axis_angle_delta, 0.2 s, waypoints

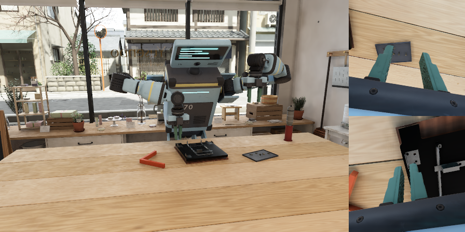R 422 -156 838, 1 0 -100, -10 99 0, 11. L 426 258 1022, 0 0 -100, 0 100 0, 43. Base. Camera 1575 -345 1201, -97 14 -21, 15 99 -1

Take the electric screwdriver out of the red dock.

right position: 0.0 0.0 0.0
left position: 0.0 0.0 0.0; rotation: -0.74 0.13 -0.66 0.1
base: 0.0 0.5 0.0
